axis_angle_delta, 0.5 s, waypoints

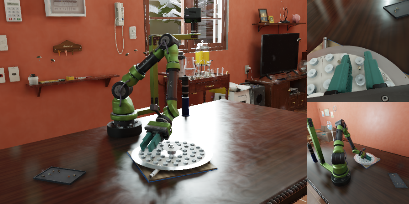R 357 -129 816, 32 -85 -41, -93 -36 0, 24. Camera 1256 -786 1228, -77 60 -21, 62 79 -3

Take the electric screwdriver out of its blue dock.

position: -0.1 0.5 1.0; rotation: 0.78 -0.20 -0.59 1.3
